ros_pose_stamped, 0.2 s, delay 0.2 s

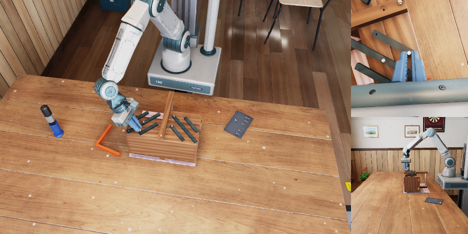R 553 -51 975, 3 44 -90, 99 -15 -4, 6. Base. Camera 1179 246 1937, -59 -13 -80, -22 98 0
pose: {position: {x: 0.5534, y: -0.0513, z: 0.9750}, orientation: {x: -0.743, y: -0.630, z: -0.159, w: 0.162}}
gripper: {position: 0.0060}
base: {forward: 0.0000, left: 0.0000, turn_left: 0.000}

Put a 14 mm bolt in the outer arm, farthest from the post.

pose: {position: {x: 0.5545, y: -0.0510, z: 0.9647}, orientation: {x: -0.743, y: -0.629, z: -0.155, w: 0.164}}
gripper: {position: 0.0000}
